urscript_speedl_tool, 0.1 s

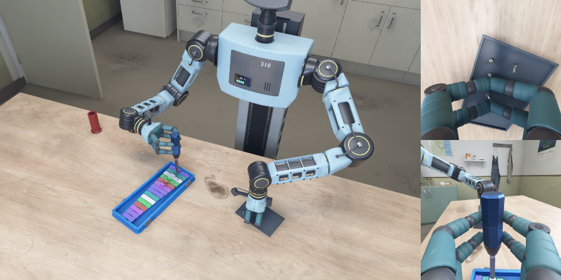R -101 787 847, 82 5 -56, -56 1 -83, 21, tips 19 -17 128, 19 20 131, -19 21 131, -19 -17 129. L 189 988 691, 7 100 -2, 36 0 93, 0, tips 19 4 108, 19 -5 108, -19 -6 109, -19 5 108. Base. Camera 987, 2 67 74, 100 -3 0

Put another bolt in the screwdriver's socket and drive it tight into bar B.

speedl(in_tool([0.000, 0.000, 0.000, 0.00, 0.00, 0.00]), a=5) # right
rq_move(241) # right
set_thumb([0.000, 0.000, 0.000]) # right
set_index([0.000, 0.000, 0.000]) # right
set_middle([0.000, 0.000, 0.000]) # right
set_ring([0.000, 0.000, 0.000]) # right
speedl(in_tool([-0.011, -0.010, -0.023, 0.00, 0.00, 0.00]), a=5) # left
rq_move(255) # left
set_thumb([0.000, 0.000, 0.000]) # left
set_index([0.000, 0.000, 0.000]) # left
set_middle([0.000, 0.000, 0.000]) # left
set_ring([0.000, 0.000, 0.000]) # left
set_base([0.000, 0.000, 0.00])
